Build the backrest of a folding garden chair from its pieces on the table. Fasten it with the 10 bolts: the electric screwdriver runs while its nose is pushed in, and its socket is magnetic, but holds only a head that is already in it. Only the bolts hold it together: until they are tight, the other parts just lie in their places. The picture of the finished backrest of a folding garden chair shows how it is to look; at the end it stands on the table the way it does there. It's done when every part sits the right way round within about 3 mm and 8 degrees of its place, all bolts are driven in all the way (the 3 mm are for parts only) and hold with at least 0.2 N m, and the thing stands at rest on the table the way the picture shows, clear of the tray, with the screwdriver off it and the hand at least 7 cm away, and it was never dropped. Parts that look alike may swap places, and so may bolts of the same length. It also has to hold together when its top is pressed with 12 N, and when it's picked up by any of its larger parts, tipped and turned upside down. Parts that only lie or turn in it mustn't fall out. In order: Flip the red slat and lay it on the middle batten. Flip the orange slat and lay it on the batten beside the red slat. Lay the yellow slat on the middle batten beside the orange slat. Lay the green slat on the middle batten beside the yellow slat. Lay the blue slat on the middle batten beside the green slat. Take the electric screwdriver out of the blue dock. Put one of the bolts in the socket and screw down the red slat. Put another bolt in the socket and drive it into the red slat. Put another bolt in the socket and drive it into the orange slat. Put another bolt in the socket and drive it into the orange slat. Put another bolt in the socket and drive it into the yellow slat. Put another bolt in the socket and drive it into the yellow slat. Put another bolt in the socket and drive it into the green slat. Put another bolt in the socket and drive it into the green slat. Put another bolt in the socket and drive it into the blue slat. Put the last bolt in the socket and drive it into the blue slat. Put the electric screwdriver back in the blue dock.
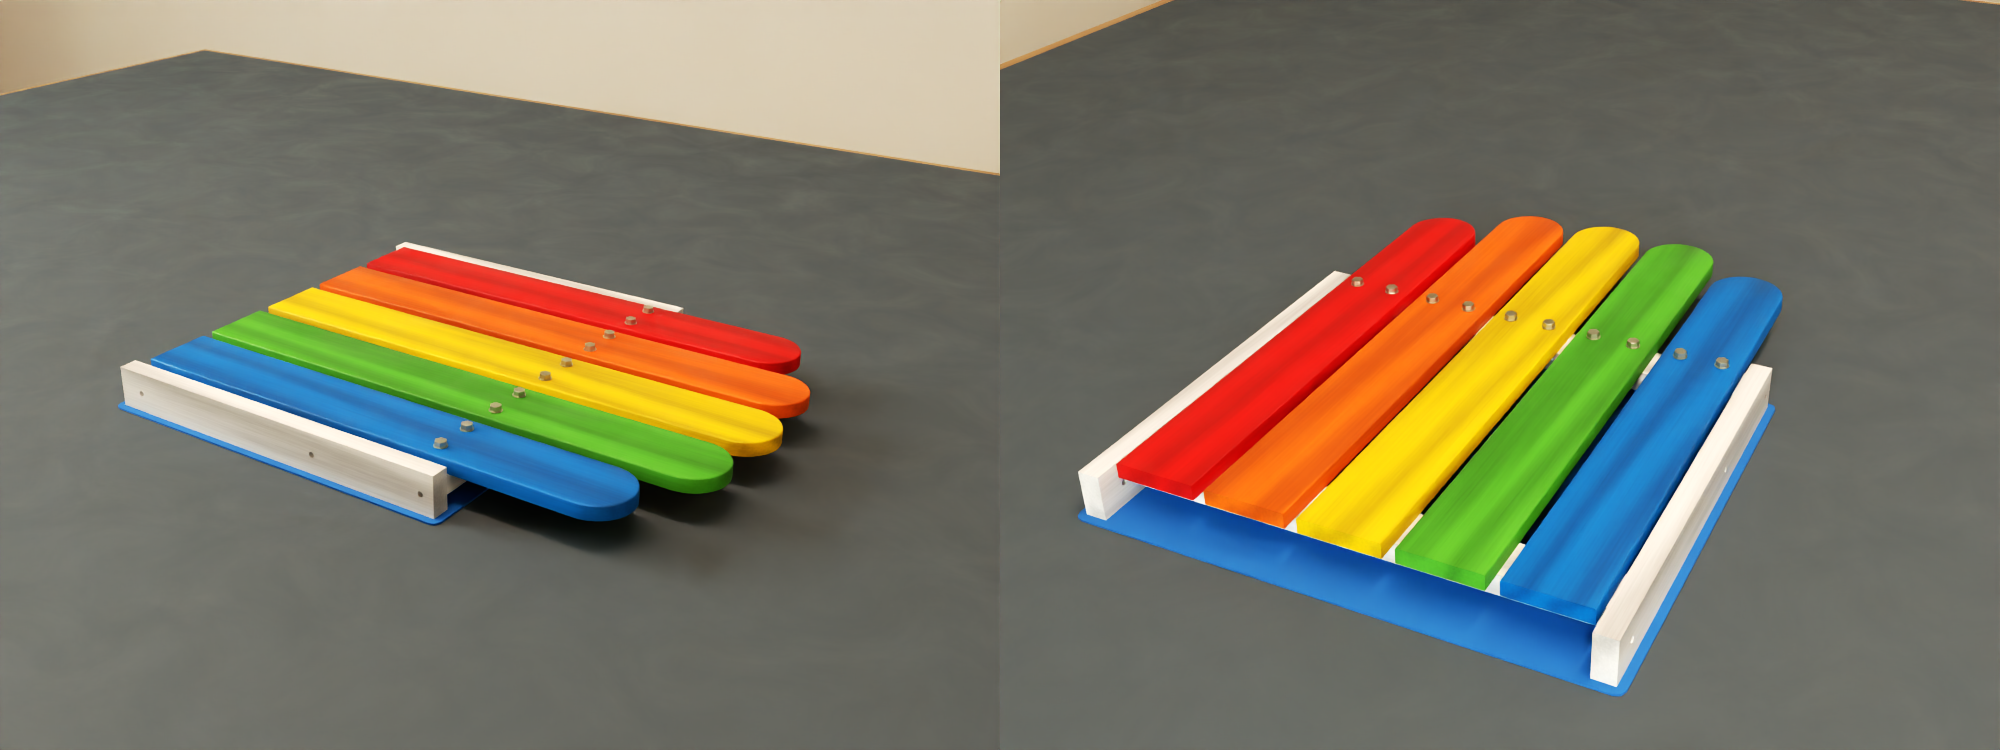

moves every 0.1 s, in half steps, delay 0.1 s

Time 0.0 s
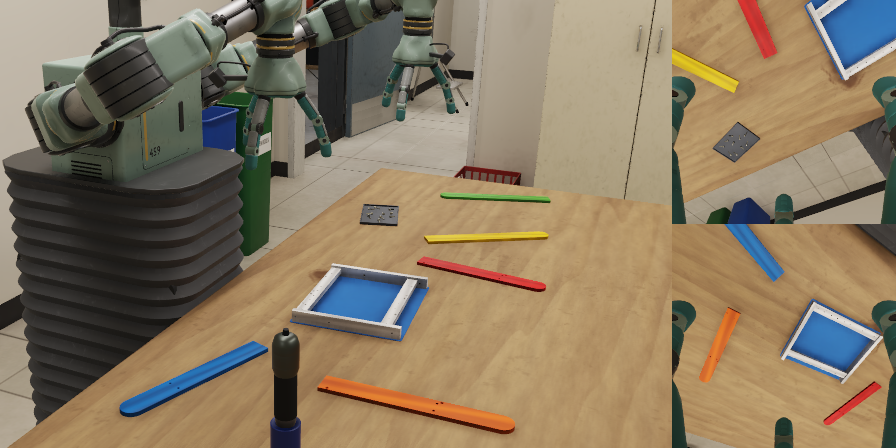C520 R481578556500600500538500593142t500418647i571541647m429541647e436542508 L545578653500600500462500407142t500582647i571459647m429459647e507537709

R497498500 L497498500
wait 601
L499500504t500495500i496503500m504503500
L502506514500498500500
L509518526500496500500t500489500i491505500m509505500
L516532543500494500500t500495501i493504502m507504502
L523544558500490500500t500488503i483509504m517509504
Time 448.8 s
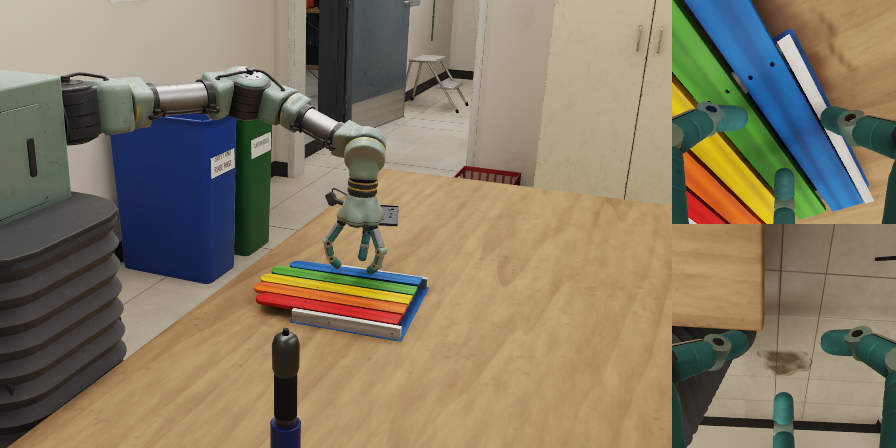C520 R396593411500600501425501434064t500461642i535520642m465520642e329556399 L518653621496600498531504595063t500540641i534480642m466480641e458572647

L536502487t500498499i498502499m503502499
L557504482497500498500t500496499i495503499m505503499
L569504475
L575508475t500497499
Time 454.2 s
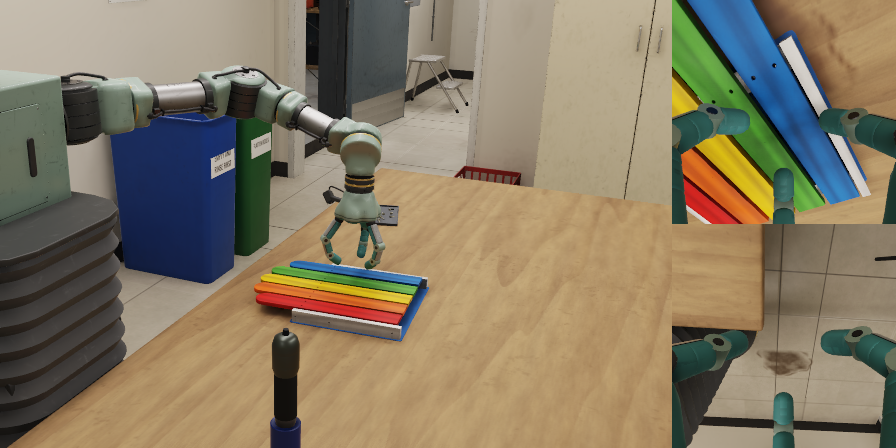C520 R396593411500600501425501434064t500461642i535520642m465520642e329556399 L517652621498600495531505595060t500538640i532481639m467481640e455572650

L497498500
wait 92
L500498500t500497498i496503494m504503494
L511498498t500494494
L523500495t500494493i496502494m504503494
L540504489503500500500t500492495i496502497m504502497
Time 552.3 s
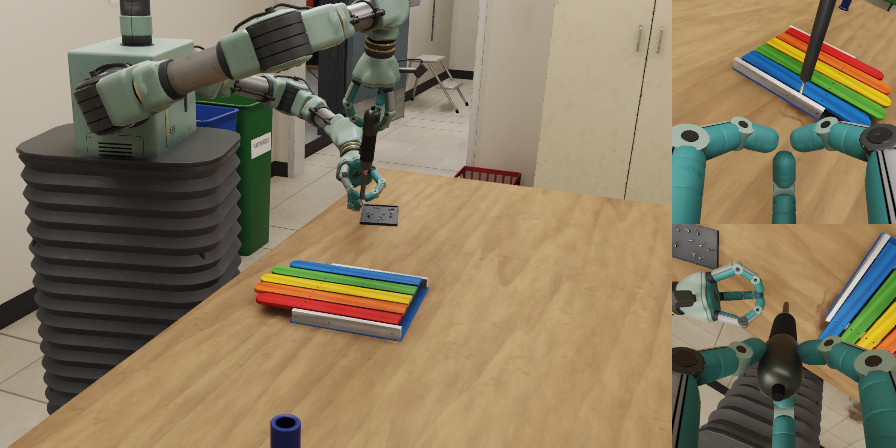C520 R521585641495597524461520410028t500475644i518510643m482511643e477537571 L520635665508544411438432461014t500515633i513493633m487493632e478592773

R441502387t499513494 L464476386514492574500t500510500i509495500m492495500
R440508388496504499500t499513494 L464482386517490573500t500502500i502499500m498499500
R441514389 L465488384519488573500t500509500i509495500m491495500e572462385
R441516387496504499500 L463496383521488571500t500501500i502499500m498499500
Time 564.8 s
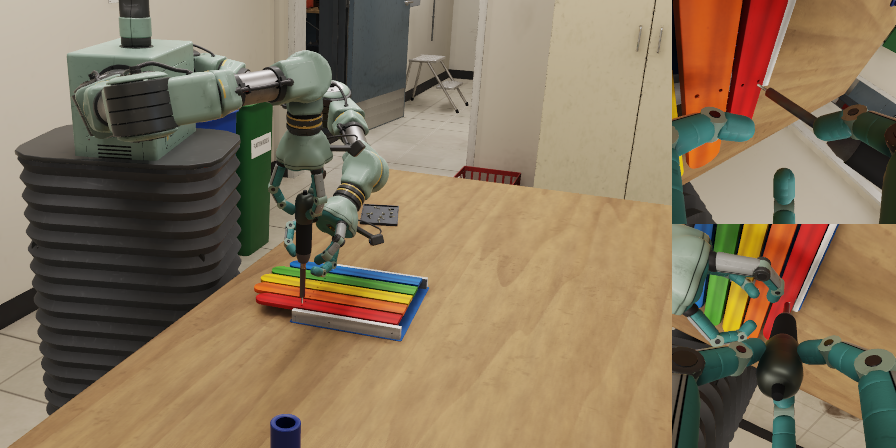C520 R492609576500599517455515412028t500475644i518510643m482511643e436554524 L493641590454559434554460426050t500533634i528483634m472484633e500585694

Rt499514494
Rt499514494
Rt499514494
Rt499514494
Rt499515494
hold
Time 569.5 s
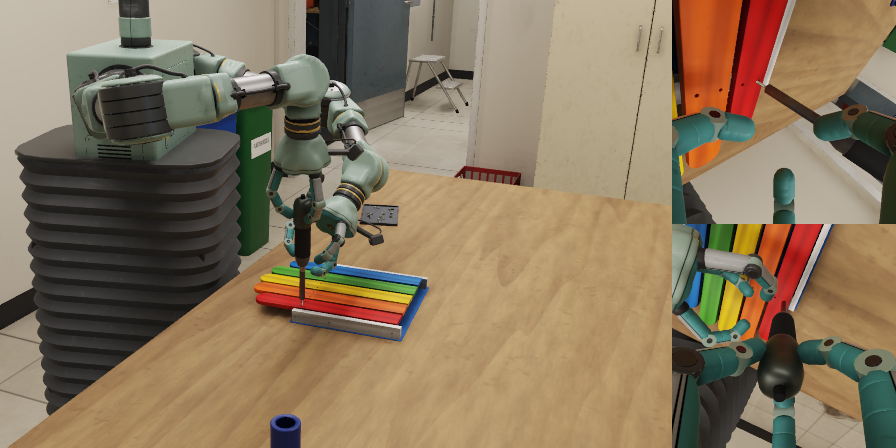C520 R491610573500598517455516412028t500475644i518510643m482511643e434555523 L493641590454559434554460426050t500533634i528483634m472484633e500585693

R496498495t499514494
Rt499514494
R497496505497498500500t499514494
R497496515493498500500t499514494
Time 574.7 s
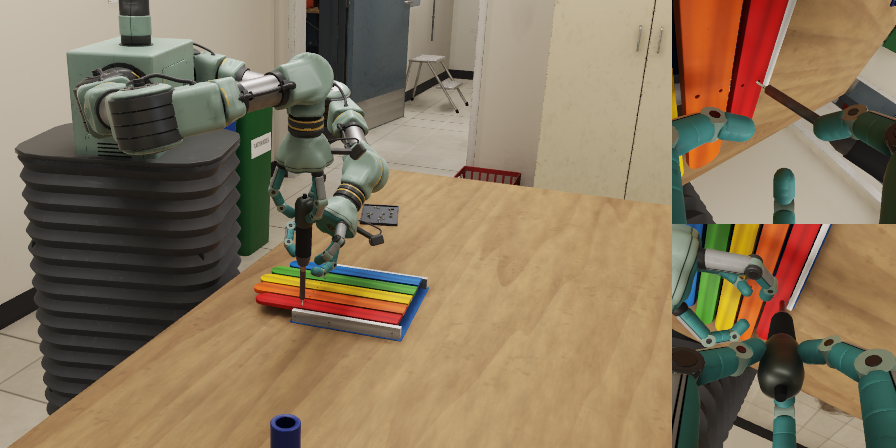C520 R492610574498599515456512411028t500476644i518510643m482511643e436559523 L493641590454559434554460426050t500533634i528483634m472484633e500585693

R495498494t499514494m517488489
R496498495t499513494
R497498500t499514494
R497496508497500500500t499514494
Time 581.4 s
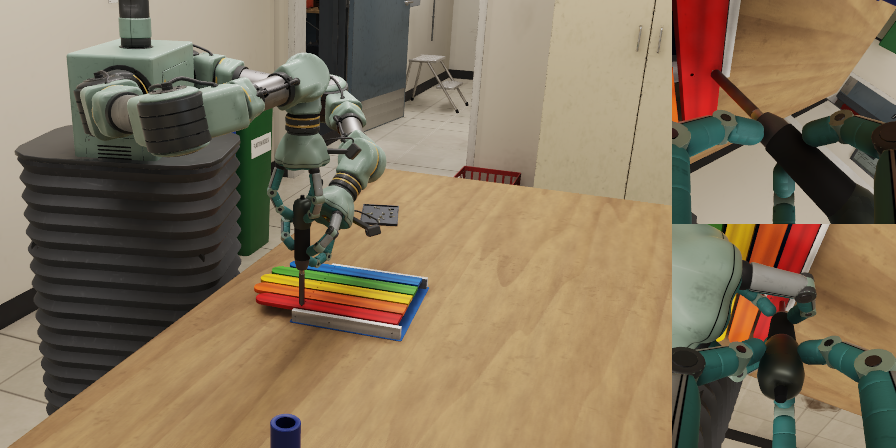C520 R491613581500600499456500410028t500476644i518510643m482511643e446560528 L491634582454559434554460426034t500525633i522487634m478488633e499580686

Rt499513494 L497496500t500488494i481510487m517510489
Rt499513495i485491492 Lm515509490
Rt499513495 Lt500490495i482509489m514508491
Rt499513495 L497496500t500491495i483509489m513508491
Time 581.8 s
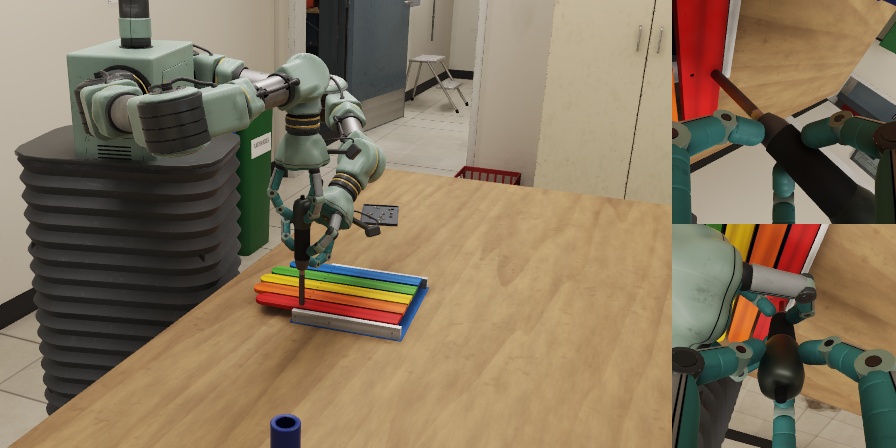C520 R491613581500600499456500410028t500476644i518510643m482511643e446560528 L491634582454559434554460426031t500523632i522488633m480488632e499580686

Rt499513495 Li484509491m513508492
Rt499513495 Lt500492495i485508491m512508492
Rt499513495 Li486508492
Rt499513495 Lt500493496m511507493
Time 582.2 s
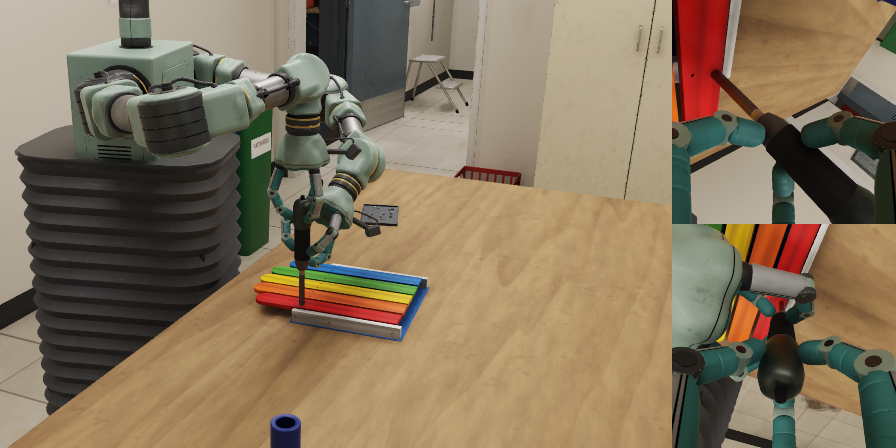C520 R491613581500600499456499410028t500476644i518510643m482511643e446560528 L491634582454559434554460426031t500523632i521488632m480488632e499580686

Rt499513495 L496498499
R496508502t499513495
Rt499513495 Li487508493
Rt499513495
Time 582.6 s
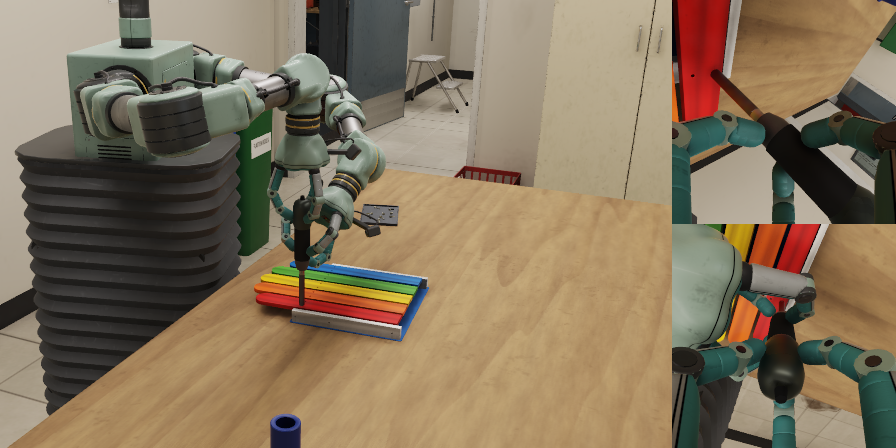C520 R491614581500600499456499410028t500476644i518510643m482511643e446560528 L491634582454559434554460426031t500523632i521488632m480488632e499580686

Rt499513495 Lm510507493
R499508502t499513495
Rt499513495 L497498500
Rt499513495
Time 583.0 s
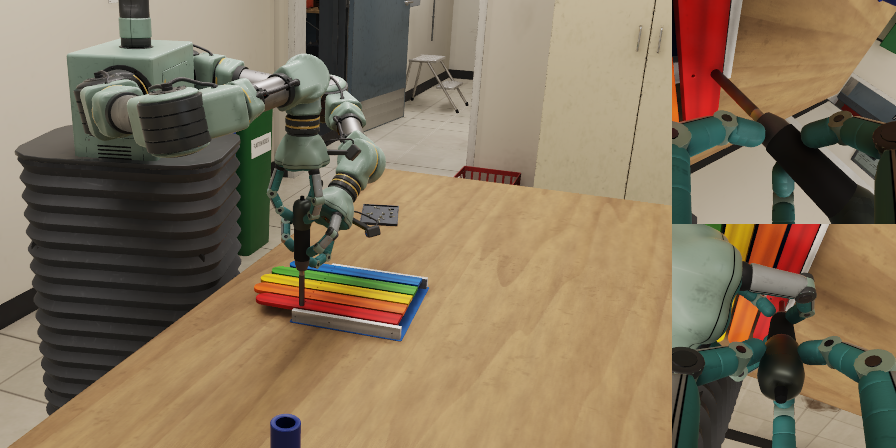C520 R491614581500600499456499410028t500476644i518511643m482511643e446561528 L491634582454559434554460426031t500523632i521488632m480488632e499580686

Rt499513495
Rt499513495 Li489508494
Ri482494491m514485490 Li491509494m512508492
Lm510508493
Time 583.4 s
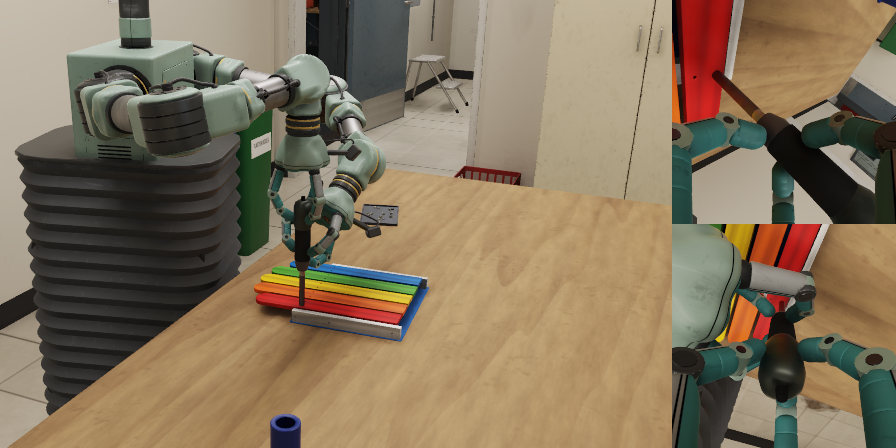C520 R491614581500600499456499410028t500476644i519509643m483512643e446561528 L491634582454559434555460426031t500524632i520488632m480488632e499581686

R497508500t499513495
Rt499513495 L494498498i490507494m509508494
Rt499513495i484492492
Rt499513495
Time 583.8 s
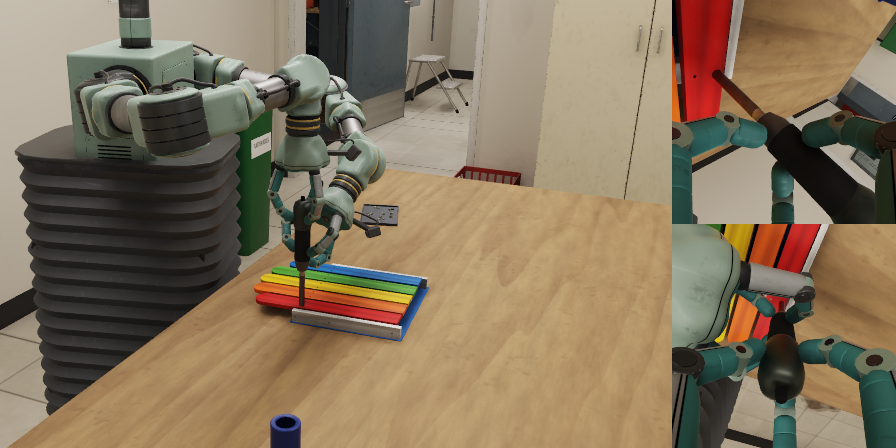C520 R491614581500600499456499410028t500476644i518510643m483511643e446561528 L491634582454559434554460426030t500524632i520489632m481488632e499581686

Rt499513495 Li490506495
Rt499513495 L496498499m508508495
R498508503t499513495
Rt499513495
Rt499513495i484493492 L497498498i491506495m508509494
R496508502t499513495
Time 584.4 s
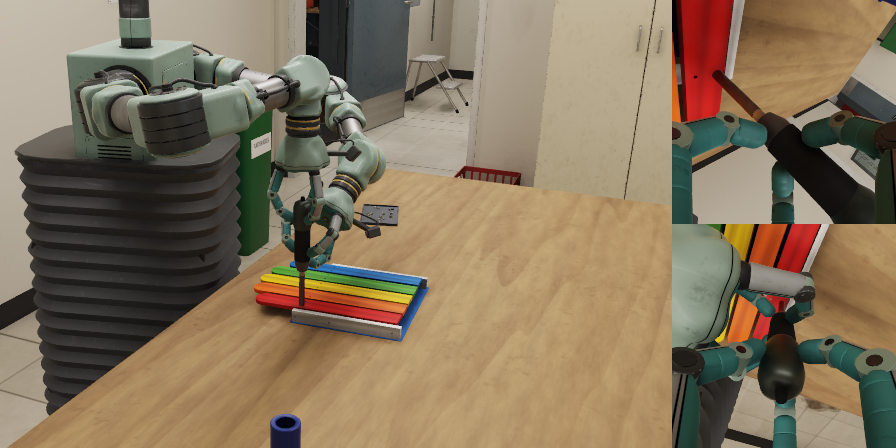C520 R491614581500600499456499410028t500476644i518510643m483511643e446561528 L491635582454559434554460426030t500524632i520489632m481488632e499581686

Rt499513495 L496498499
Rt499513495m515486490
Rt499513495 Lm507509494
Rt499513495
Rt499513495 Lm507510494
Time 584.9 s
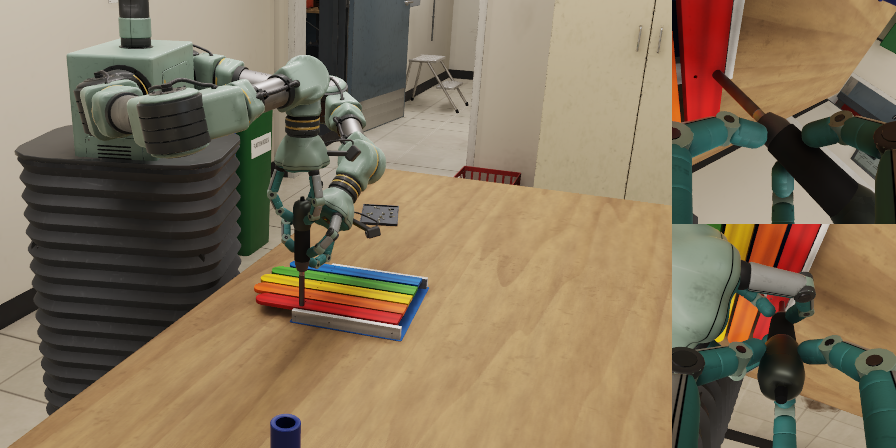C520 R491614581500600499456499410028t500476644i518510643m482511643e446561528 L491635582454559434554460426030t500524632i520489632m481488632e499581686

Rt499513495
Rt499513495
Rt499513495
Rt499513495
Rt499513495
Rt499513495 Li491506496
Rt499513495i483493492 Lt500492495
Rt499513495 Lm507511494
Rt499513495 Lt500494496i493504497m506507496
Rt499513495 Lt500498499i498501499m502503499
Rt499513495 L497500500t500501500i501500500m499500500
R497506500t499513495m515486490 L497502500t500502500i502499500m498499500
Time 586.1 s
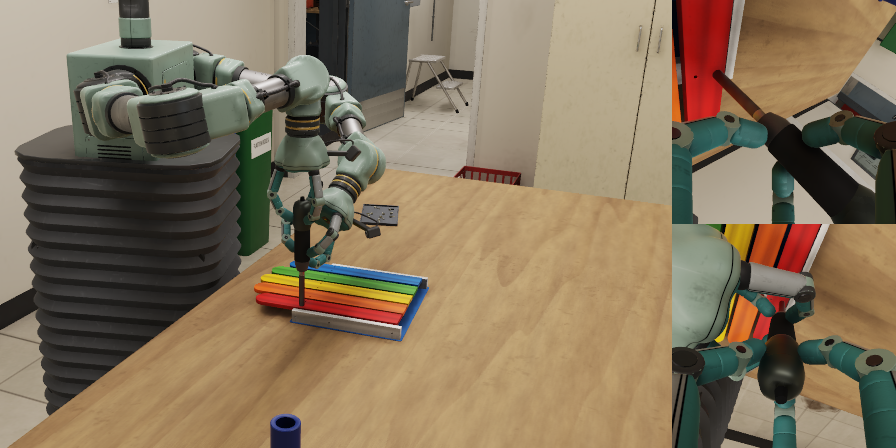C520 R491614581500600499456499410028t500476644i518510643m482511643e446561528 L491635582454559434554460426031t500524632i520489632m480488632e499581686

Rt499513495 L497508500t500501500i501500500m499500500
R497504500t499513495 L497516500t500501500i502499500m499500500
R497502500t499513495i485492492 L496524499t500504500i503498500m497498500
Rm517487490 L496530499t500509503i511493507m487493507
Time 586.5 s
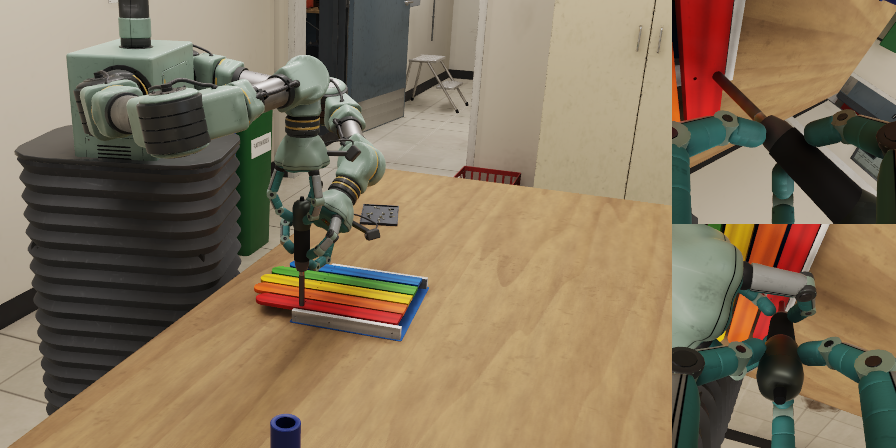C520 R491614581500600499456500410028t500475644i517511643m481510643e446561528 L491636582453559434554460426034t500526632i521489632m479487632e498582686

R498502503t499514494 L495530497t500514511i513492513m481490515
R498502503t499514494 L494530498t500523513i519489512m481490511
R497500500t499514494 L496526499t500526510i521488508m481490507
R497500500t499514494m517488490 L497520500i516490503m487493502
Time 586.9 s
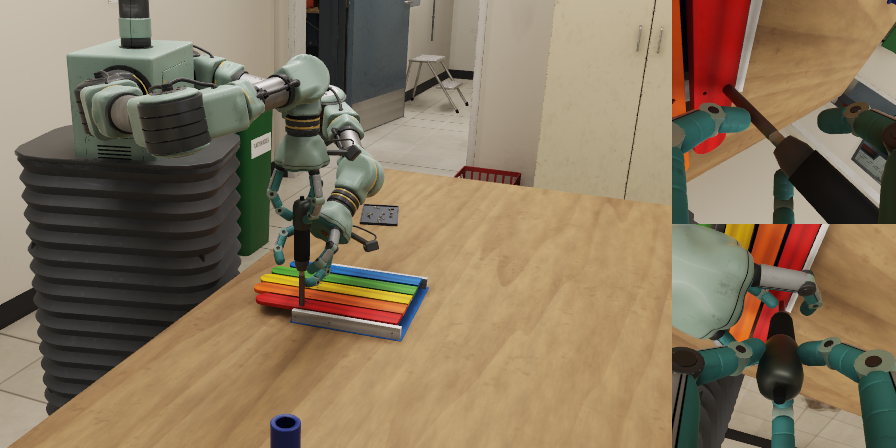C520 R491614581500600499456499410028t500475644i517511643m481510643e446560528 L490642581453559434554460426076t500546644i539478644m459476645e497587684

R497500500t499514494 L497512500m491495501
R497496500t499514494 L497504500i504497500
R497492500t499514494 L499500502
R497486500t499514494
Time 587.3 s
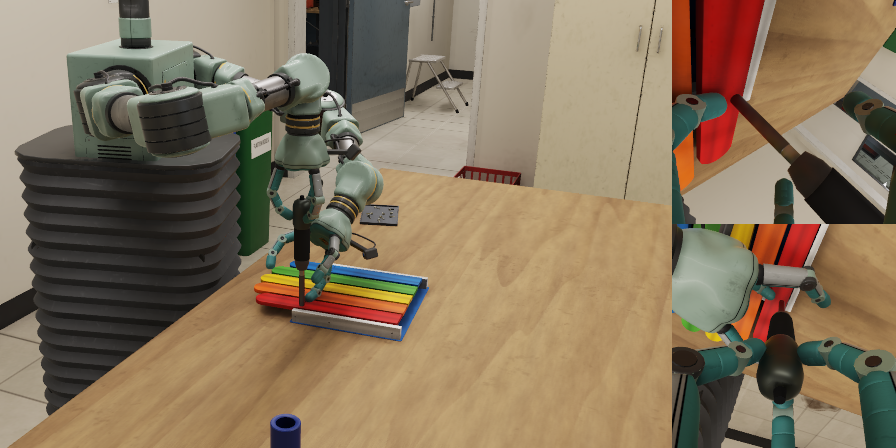C520 R491613581500600499456499410028t500475644i517511643m481510643e446560528 L490645581454559434554460426102t500560647i550471646m449470646e497588684

R497480500t499514494i486491492 L499498502t500493500i496502500m504502500
R493472500t499514495 L501492506m505503500
R490464500t499514494m518488489 L503486510t500490500i494505500m508505500
R488468499t499514494 L509482521t500491500i490507499m511506500
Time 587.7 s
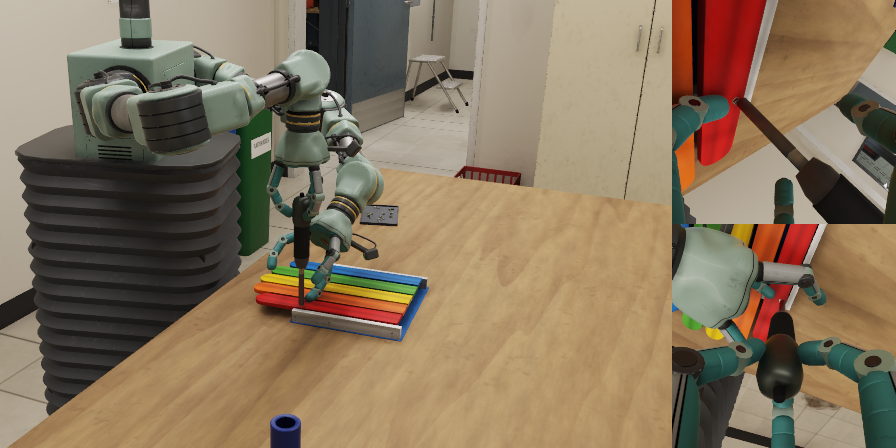C520 R490610581500600499456499410028t500475645i517510643m481510643e445558528 L491645581454559434554460426093t500554647i547472646m452472646e497588684

R490474500t499515494 L514482529i489507497m511506498
R493482500t499515494 L520484534t500495500i489506493m511506494
Rt499515494 L523486536t500491493m511506489
R499494502t499515493 L520490531t500488489i496502494m504503494
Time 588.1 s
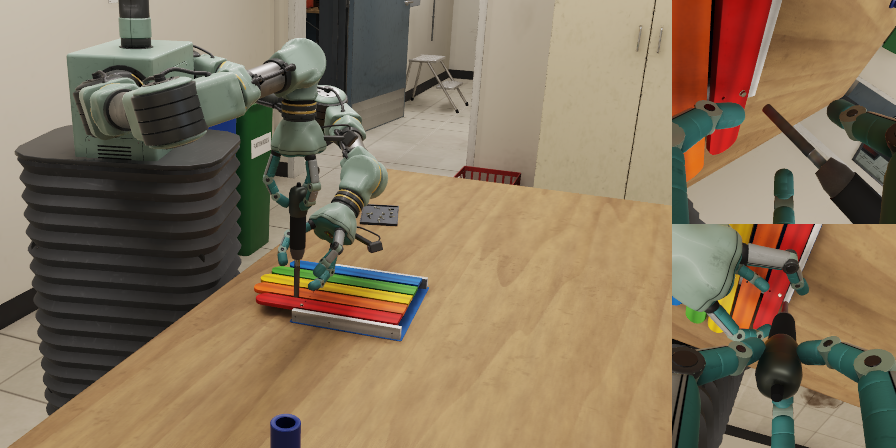C520 R489607580500600499456499410028t500475645i517510643m481510643e444557528 L494642585454559434555460426067t500545647i534481642m465480643e499586689

Rt499515493 L514492525t500490488i496502494m503502494
Rt499515493 L504494515t500496495i497502495m502501496
Rt499515493
Rt499515493 Lt500501500
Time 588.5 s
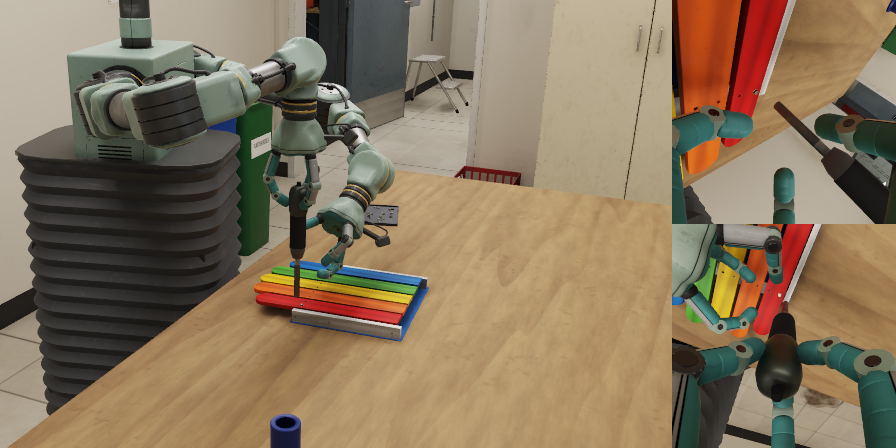C520 R489607580500600499456499410028t500475645i517510643m481510643e444557528 L496641589454559434554460426051t500534635i529483635m471483635e500586692

Rt499515493 Lt500499499
Rt499515493 Lt500499502i496502498m503502499
Rt499515493i486491492m518489489 Lt500496501i493504497m507504497
Rt499515493 Lt500500501i501500500m499500500
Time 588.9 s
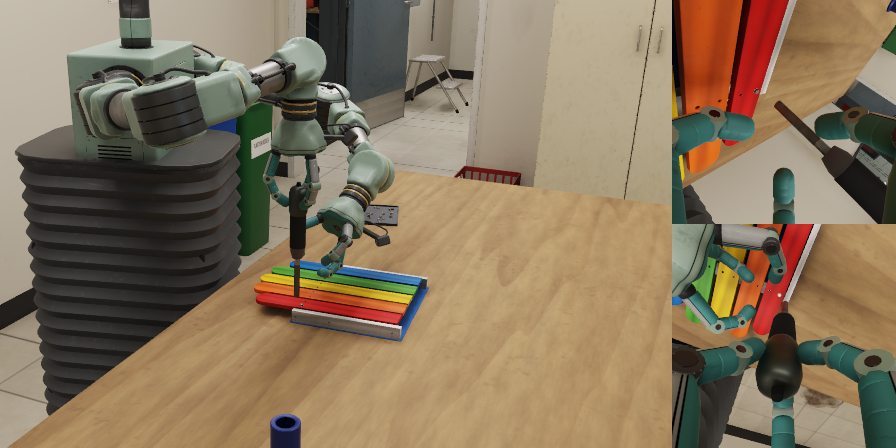C520 R489607580500600499456499410028t500475645i517510643m481510643e444557528 L496641589454559434554460426048t500534636i527484633m473484633e500586692

Rt499515493 Lt500500497i503498501
Rt499515494m518489490
Rt499515494 Lm498499501
Rt499515493
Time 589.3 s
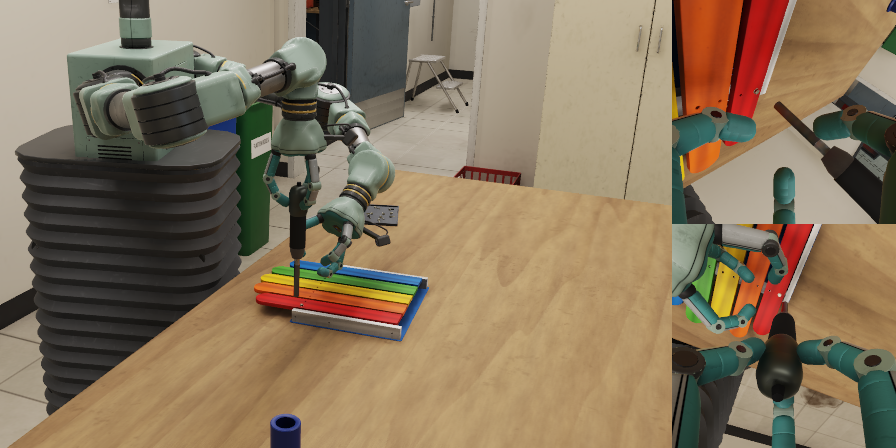C520 R489607580500600499456499410028t500475645i518510643m482510643e444557528 L496641589454559434554460426049t500533634i528484633m472484633e500586692

Rt499515493
Rt499515493
Rt499515493
Rt499515493
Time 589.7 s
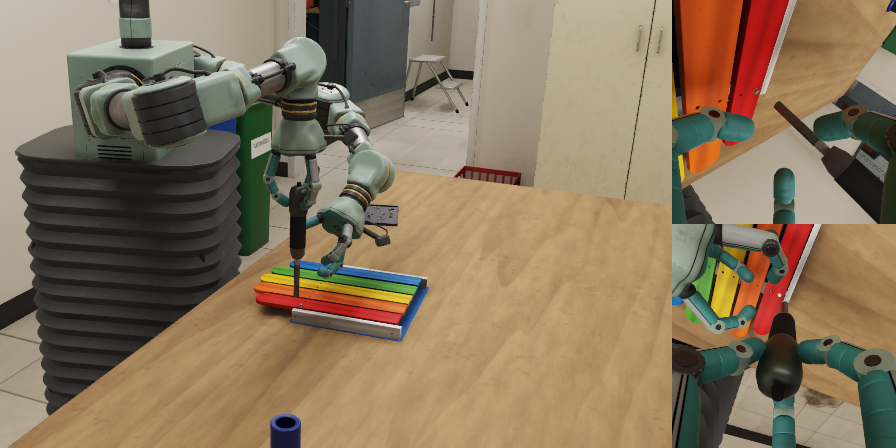C520 R489607580500600499456499410028t500475645i518510643m482510643e444557528 L496641589454559434554460426050t500533634i529483633m471484634e499586692

Rt499515493
Rt499515493i486492492
Rt499515493
Rt499515493
Rt499515493
Rt499515493
Rt499515493
Rt499515493
Rt499515493
Rt499515493
Rt499515493
Rt499515493
Rt499515494m517488490
Rt499515494
Rt499515493
Rt499515493
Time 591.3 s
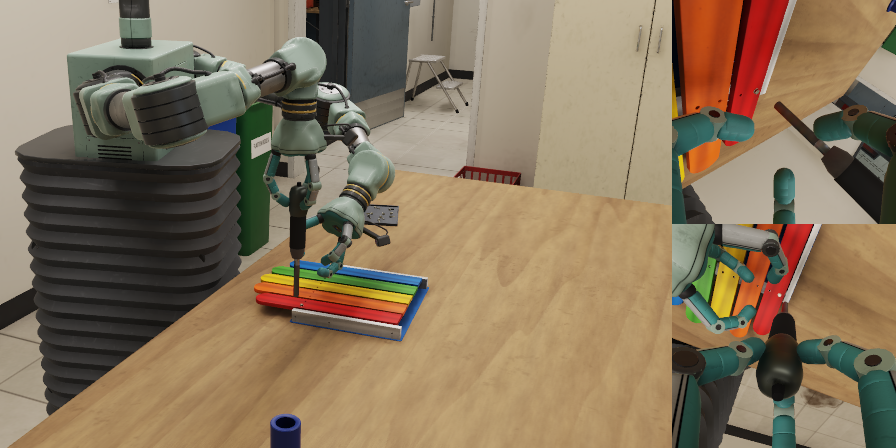C520 R489607580500600499456499410028t500475645i518510643m482510643e444557528 L496641589454559434554460426050t500533634i529483633m471484634e499586692

Rt499515493i486493493
Rt499515493
Rt499515493
Rt499515493
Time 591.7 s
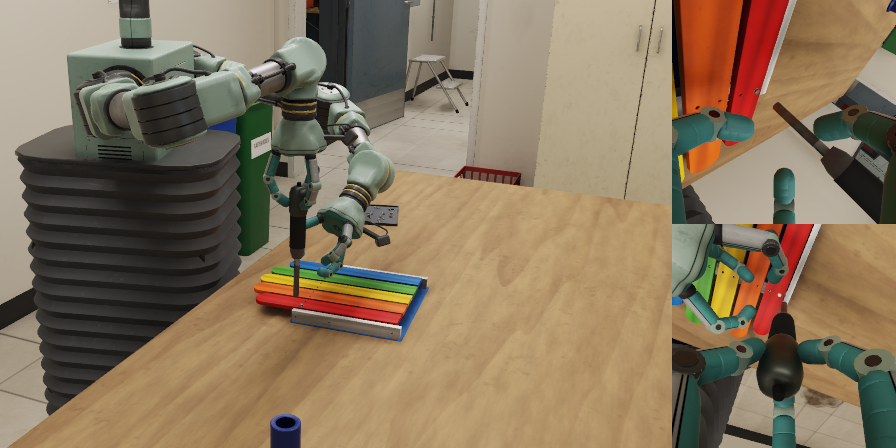C520 R489607580500600499456499410028t500475645i518510643m482510643e444557528 L496641589454559434554460426050t500533634i529483633m471484634e499586692

Rt499515493i486492492
Rt499515493
Rt499515493
Rt499515493
Rt499515493
Rt499515493
Rt499515493
Rt499515493
Rt499515493
Rt499515493
Rt499515493
Rt499515493
Rt499515493
Rt499515493
Rt499515493
Rt499515493
Rt499515493
Rt499515493
Rt499515493
Rt499515493
Rt499515493
Rt499515493
Rt499515493
Rt499515493
Rt499515493
Rt499515493
Rt499515493
Rt499515493
Rt499515493
Rt499515493
Rt499515493
Rt499515493
Rt499515493
Rt499515493
Rt499515493
Rt499515493
Rt499515493
Rt499515493
Rt499515493
Rt499515493
Rt499515493
Rt499515493
Rt499515493
Rt499515493i486492493
Rt499515493
Rt499515493
Rt499515493
Rt499515493i486492492
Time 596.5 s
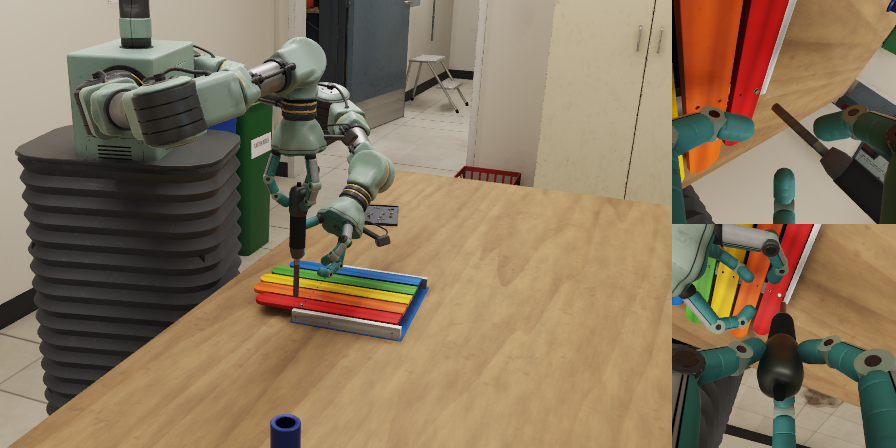C520 R489607580500600499456499410028t500475644i518510643m482511643e444557528 L496641589454559434554460426050t500533634i529483633m471484634e499586692

Rt499515493
Rt499515493
Rt499515493
Rt499515493
Rt499515493
Rt499515493
Rt499515493
Rt499515493
Rt499515493
Rt499515493
Rt499515493
Rt499515493
Rt499515493
Rt499515493
Rt499515493
Rt499515493
Rt499515493m516488490
Rt499515493
Rt499515493
Rt499515493
Rt499515493
Rt499515493
Rt499515493
Rt499515493
Rt499515493
Rt499515493
Rt499515493
Rt499515493
Rt499515493
Rt499515493
Rt499515493
Rt499515493
Rt499515493
Rt499515493
Rt499515493
Rt499515493
Rt499515493
R492494504t499515493 L494496508
R483494507502502501500t499515493 L490494517
R480494508t499515493 L493488534502498501500t500498499i498501499m502501499
R484496506t499515493 L506484551507494505500t500496499i495503498m505503498
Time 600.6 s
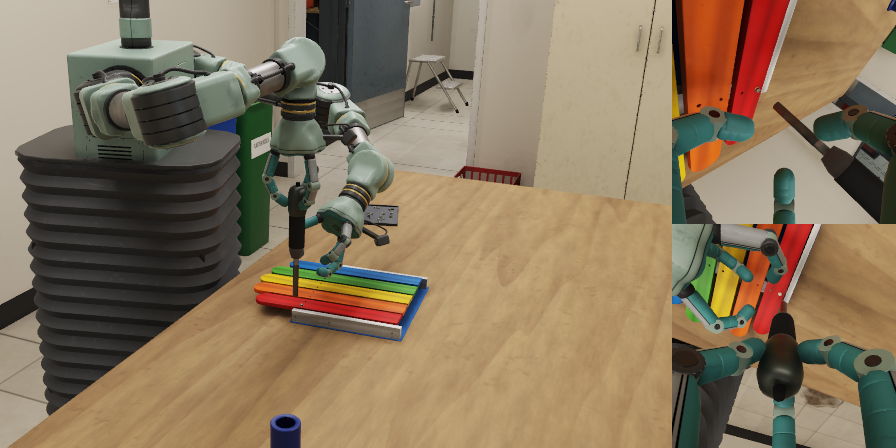C520 R488607580499600500456499410028t500475644i518510643m482511643e443557527 L496641591454559434554460426050t500533634i528483633m471484634e500585695

Rt499515493 L520480568514486508500t500493498i491506496m509505496
Rt499515493 L529480584524480512500t500490495i486508492m514508492
R501492508500502500500t499515493 L532480599533472516500t500491496i489507494
R507486517501506498500t499515493 L532480611540466519500t500501502i503498503m497498503e508420565
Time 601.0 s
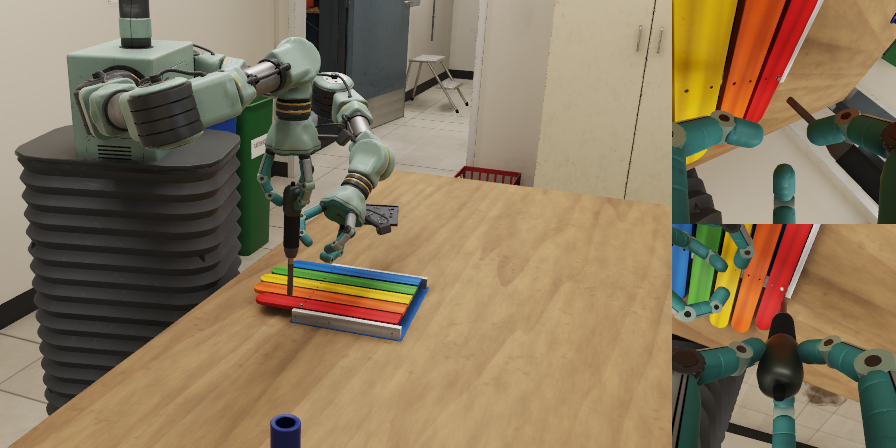C520 R486607581499600500455499411028t500475644i518510643m482511643e443557527 L500638603456563436563470428027t500524630i518490628m482490628e503577706

R514478532503512500500t499515492e529494518 L531482618545460522500t500503504i506496506m494496506
R524468546504516501500t499515492 L531482618547456521500t500503503e498412555
R531464564504522501500t499515493 L531492618545454520500i500500501m500500501
R540452578506528502500t499515493 L531488618544452517500t500496498i495503498m505503498
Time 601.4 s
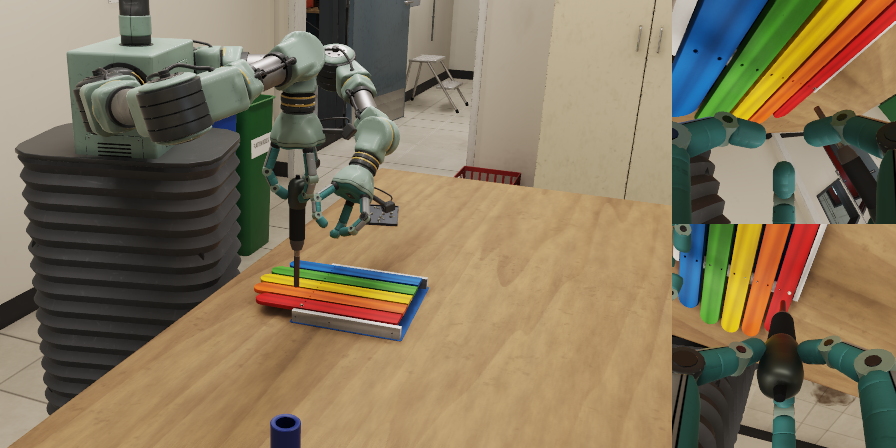C520 R489604586499600502449501414028t500475644i518510643m482511643e450555531 L506637624463574444582498443034t500525633i521487632m479487632e503562718

R545448589507534500500t499515493 L533492619543450516500t500494497i492505496m508505496
R549448594508536503500t499515493 L532496621543450516500t500492496i489506494m511506494
R550450595508538503500t499515493 L533500619542448513500t500492496i490506494m510506494e483452544
R551454598508538503500t499515493 L533504619541448512500t500492497i490506495m510506495e486474551
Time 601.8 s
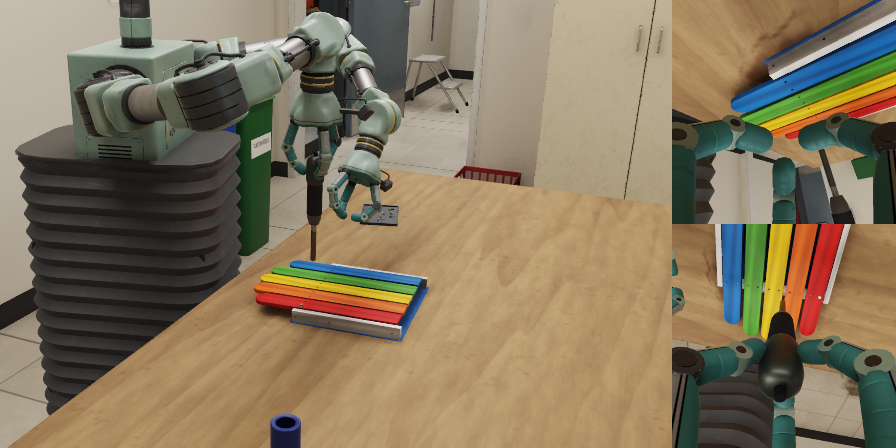C520 R498595602498600506432503427028t500475644i518510643m482511643e463551543 L512636645471584455595518473015t500518629i512493628m488493628e500549727

R551460598508538503500t499515493 L533510619539446508500t500495499i494503498m506503498e486494561
R553464602508538503500t499515493 L532516621537444507500t500496500i496502500m504502500e485506566
R553468602509538504500t499515493 L530518620534442504500t500500503i500499504m500500503e485514566
R555470603509538504500t499515493 L530518617533442502500t500504505i507495507m494496506e485520566
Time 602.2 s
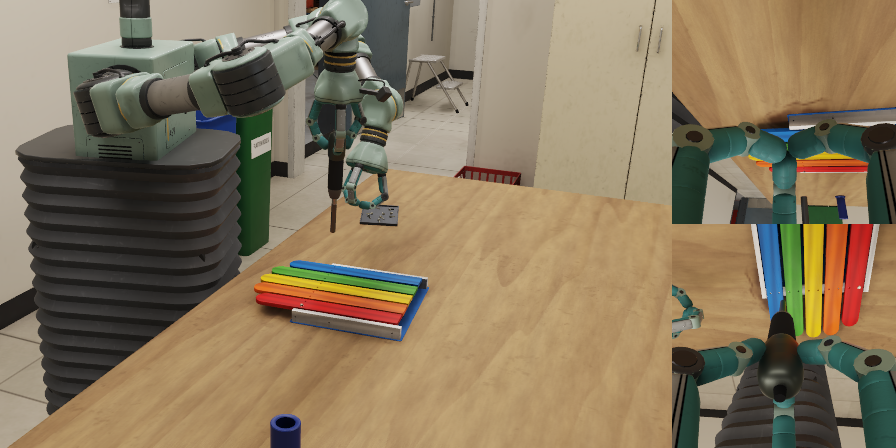C520 R508589619498599511417504445028t500475644i518510643m482511643e474549558 L519639667480592467596525511002t500511628i507497626m493496627e497549739

R554476600508540506500t499515493 L529520614532442500500t500504504i504497505m496497505e485526563
R553482602508540506500t499515493 L528522613532442500500t500501503i504497504m496497504e486534561
R550486602508540506500t499515493 L529526614528442498500e484540560
R553486602508538506500t499515493 L532528611528440495500e485536553
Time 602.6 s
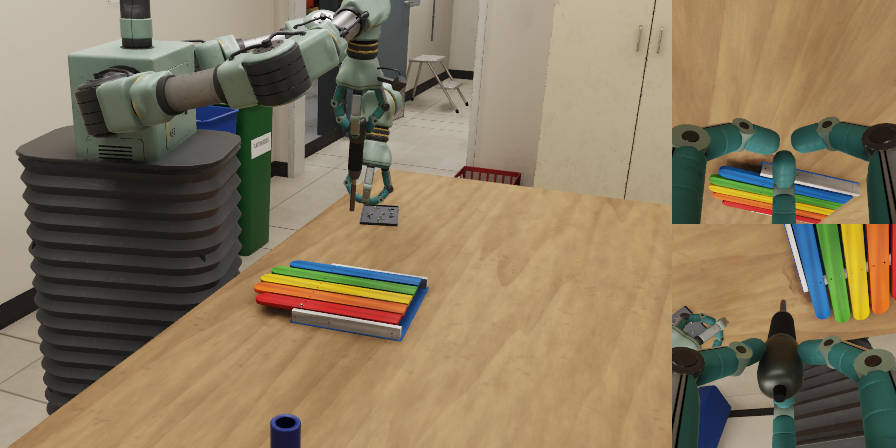C520 R518585638497599517406502467028t500475644i518510643m482511643e482548576 L525643688488597480585520549011t500515633i511493632m489493632e493553752

R549490594508536506500t499515493 L533534609527440493500i501500500e485536546
R545492581508532506500t499515493i486492492 L534536608526440491500
R535494562507526505500t499515493 L530540602523444489500e488532531
R526494543505518503500t499515493 L527542590520450490500e487540528
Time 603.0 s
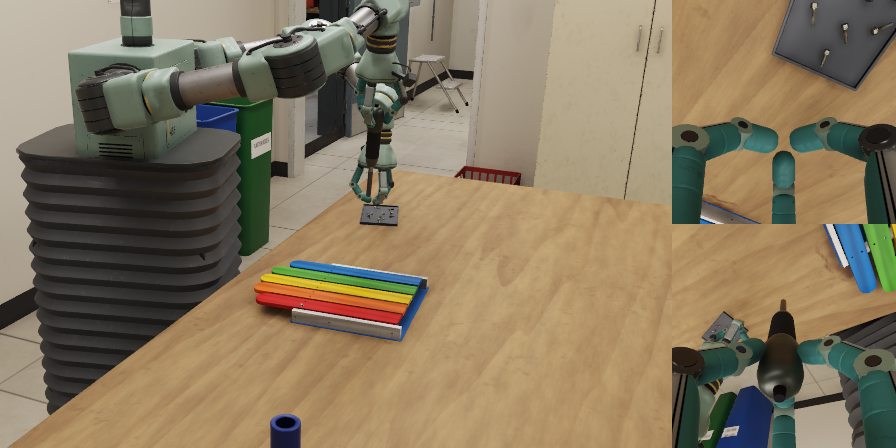C520 R527584655496598522401499488028t500475644i518510643m482510643e487548592 L532649708498600493561507579012t500514633i512493632m488493633e490558760

R514494525503512502500t499515493 L518542572514460490500
Rt499515494 L513536554510470493500
Rt499515494m517488490 L507528535507480493500
Rt499515494 L503522517505490496500
